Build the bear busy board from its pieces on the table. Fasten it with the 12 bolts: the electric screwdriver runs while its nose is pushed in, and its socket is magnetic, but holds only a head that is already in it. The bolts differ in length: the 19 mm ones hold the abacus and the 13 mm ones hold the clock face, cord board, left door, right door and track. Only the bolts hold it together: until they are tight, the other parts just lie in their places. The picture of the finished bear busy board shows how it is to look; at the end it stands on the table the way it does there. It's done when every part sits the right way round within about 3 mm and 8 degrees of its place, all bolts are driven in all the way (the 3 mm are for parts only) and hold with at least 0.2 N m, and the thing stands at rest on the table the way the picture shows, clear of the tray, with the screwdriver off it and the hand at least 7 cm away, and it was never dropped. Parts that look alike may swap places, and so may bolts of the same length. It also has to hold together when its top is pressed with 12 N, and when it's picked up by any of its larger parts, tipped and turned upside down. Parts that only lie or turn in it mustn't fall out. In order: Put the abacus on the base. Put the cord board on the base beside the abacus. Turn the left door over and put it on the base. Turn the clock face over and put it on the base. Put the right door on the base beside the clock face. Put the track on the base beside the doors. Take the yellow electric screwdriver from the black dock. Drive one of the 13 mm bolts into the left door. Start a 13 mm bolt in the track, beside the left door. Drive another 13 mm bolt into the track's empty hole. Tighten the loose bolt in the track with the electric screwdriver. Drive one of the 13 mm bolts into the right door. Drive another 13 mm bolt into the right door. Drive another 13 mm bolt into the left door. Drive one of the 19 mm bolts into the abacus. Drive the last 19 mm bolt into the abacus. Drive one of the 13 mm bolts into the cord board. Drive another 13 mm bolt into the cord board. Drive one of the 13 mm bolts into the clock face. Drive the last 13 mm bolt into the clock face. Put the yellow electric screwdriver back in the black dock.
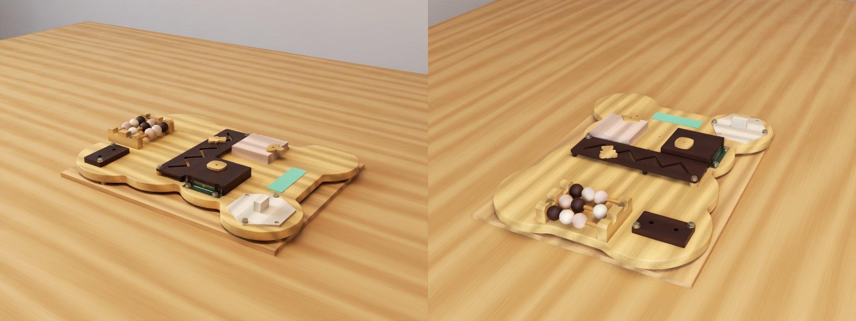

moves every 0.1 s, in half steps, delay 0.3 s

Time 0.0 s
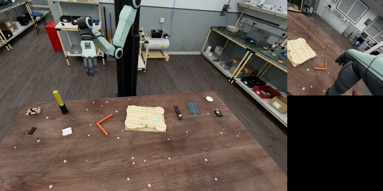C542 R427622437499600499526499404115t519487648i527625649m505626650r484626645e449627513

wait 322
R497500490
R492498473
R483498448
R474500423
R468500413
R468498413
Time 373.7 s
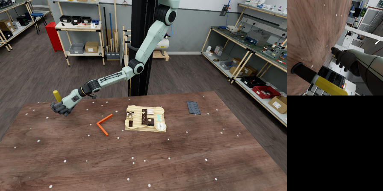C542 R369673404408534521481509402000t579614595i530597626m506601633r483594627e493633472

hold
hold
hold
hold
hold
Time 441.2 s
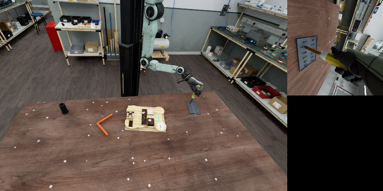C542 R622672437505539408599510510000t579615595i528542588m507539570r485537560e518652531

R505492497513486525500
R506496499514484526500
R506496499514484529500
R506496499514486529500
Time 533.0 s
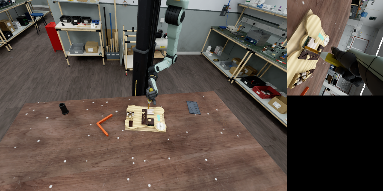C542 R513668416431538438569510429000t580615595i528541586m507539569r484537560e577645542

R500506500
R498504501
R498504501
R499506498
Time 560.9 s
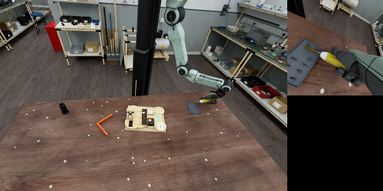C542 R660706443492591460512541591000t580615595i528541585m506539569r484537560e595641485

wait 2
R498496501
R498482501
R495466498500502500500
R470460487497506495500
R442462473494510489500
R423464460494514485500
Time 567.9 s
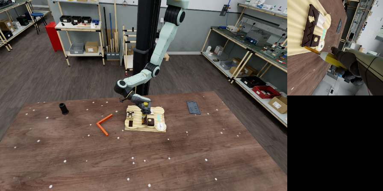C542 R518666374533539414591511540000t580615595i528541585m506539569r484537560e526641475

R497506499
hold
hold
hold
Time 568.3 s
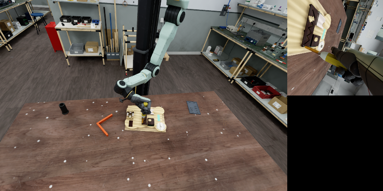C542 R518666373533539414591510540000t580615595i528541585m506539569r484537560e526641475

hold
hold
hold
hold
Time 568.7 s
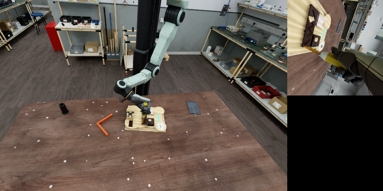C542 R518666373533540414591510540000t580615595i528541585m506539569r484537560e526641475

hold
hold
hold
hold
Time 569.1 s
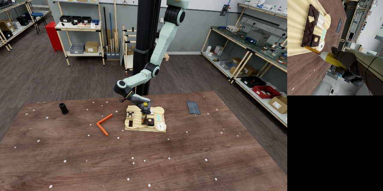C542 R518666373533540414591510539000t579615595i528541585m506539569r484537560e526641475

hold
hold
hold
hold
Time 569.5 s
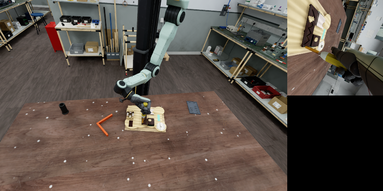C542 R518666373533540414591510539000t579615595i528541585m506539569r484537560e526641475

R500502500
R499498498
R497492499
hold
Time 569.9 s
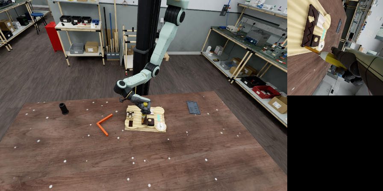C542 R518666373533540414591510539000t579615595i528541585m506539569r484537560e526641475

R498498501
R500502500
R502502499
hold
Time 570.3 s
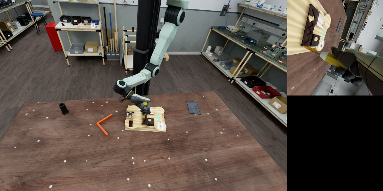C542 R517666373533539414591510539000t580615595i528541585m507539569r484537560e526641475

R501500502
hold
R500500504
hold
R500498504
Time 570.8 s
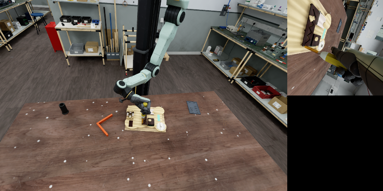C542 R518666373533539414591510539000t580615595i528541585m507539569r484537560e526641475

R501500502
hold
R500500500
R499500498
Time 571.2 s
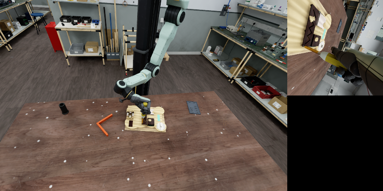C542 R517666374533538414591511539000t580615595i528541585m507539569r484537560e526641475

hold
hold
hold
hold
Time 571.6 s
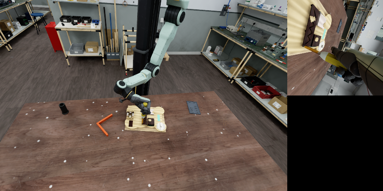C542 R517667373533538414591511540000t580615595i528541585m507539569r484537560e526641475

hold
hold
hold
hold
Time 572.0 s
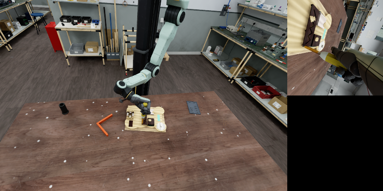C542 R517667373533538414591510540000t580615595i528541585m507539569r484537560e526641475

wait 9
R501500502
R501502502
R500504500
R500504500
R500502500
R500502500
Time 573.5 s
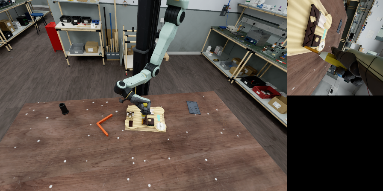C542 R518668373533538414591511540000t580615595i528541585m507539569r484537560e526641475

R499502498
R497502499
hold
R496502500
hold
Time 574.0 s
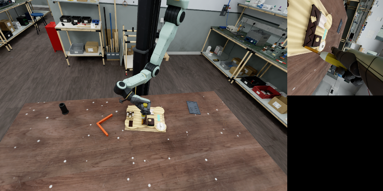C542 R517668373533539414591510540000t580615595i528541585m507539569r484537560e526640474

hold
hold
hold
hold
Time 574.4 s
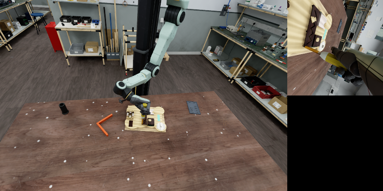C542 R517668373533539414591510539000t579615595i528541585m507539569r484537560e526640474

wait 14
R503500501
hold
hold
hold
R498500501
hold
R497500499
hold
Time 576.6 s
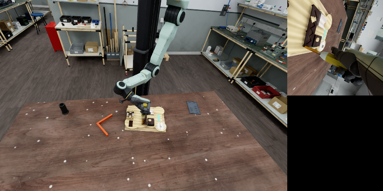C542 R517668373533539414591510539000t580615595i528541585m507539569r484537560e526640475

R498500501
hold
hold
hold
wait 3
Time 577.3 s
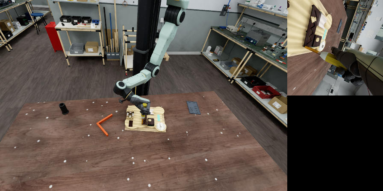C542 R517668373533539414591510539000t580615595i528541585m507539569r484537560e526640475

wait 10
R503500501
R505500502
R501500502
R498500501
R497500499
R497498499
hold
